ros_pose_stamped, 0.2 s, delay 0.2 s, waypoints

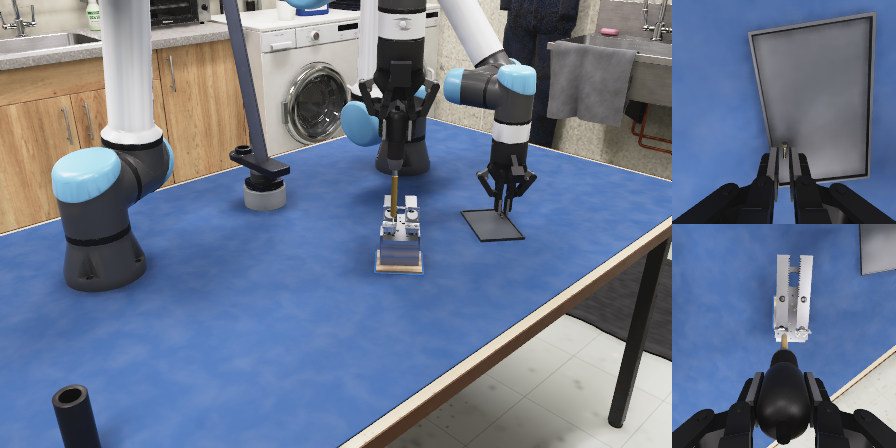R 437 -18 289, -4 3 -100, 71 71 -1, 35. L 439 336 40, 0 0 -100, -69 -72 -1, 9. Camera 1119 -760 592, -68 59 -44, 66 75 -1
right_pose: {position: {x: 0.4374, y: -0.0185, z: 0.2895}, orientation: {x: -0.383, y: -0.923, z: -0.004, w: 0.023}}
right_gripper: {position: 0.0349}
left_pose: {position: {x: 0.4392, y: 0.3355, z: 0.0395}, orientation: {x: -0.929, y: 0.371, z: -0.001, w: 0.003}}
left_gripper: {position: 0.0093}

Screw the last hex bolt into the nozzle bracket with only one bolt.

right_pose: {position: {x: 0.4373, y: -0.0185, z: 0.2855}, orientation: {x: -0.383, y: -0.924, z: -0.001, w: 0.018}}
right_gripper: {position: 0.0000}
left_pose: {position: {x: 0.4389, y: 0.3348, z: 0.0334}, orientation: {x: -0.929, y: 0.371, z: -0.001, w: 0.003}}
left_gripper: {position: 0.0091}
